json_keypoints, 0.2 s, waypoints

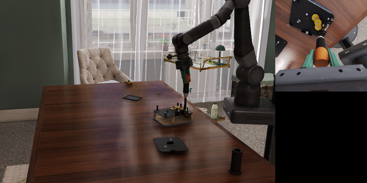R 429 122 991, -20 11 -97, -50 -87 0, 37. Base. Camera 583 1813 1403, 7 -96 -27, -100 -7 1
{"arm": {"points": [452.9, 108.9, 1107.5, 443.4, 146.8, 990.5, 415.2, 97.5, 990.6]}, "base": [0.0, 0.0, 0.000]}

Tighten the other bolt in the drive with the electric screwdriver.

{"arm": {"points": [451.8, 109.3, 1103.3, 440.3, 143.2, 986.4, 417.0, 102.4, 986.3]}}
